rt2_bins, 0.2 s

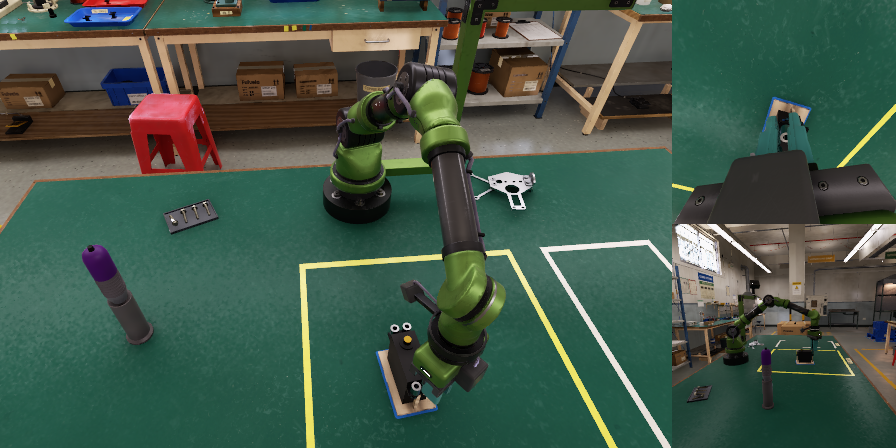R 535 46 91, 0 0 -100, 57 -82 0, 13. Camera 801 -128 683, -73 7 -68, 9 100 0

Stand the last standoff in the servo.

0 128 128 124 128 128 128 231
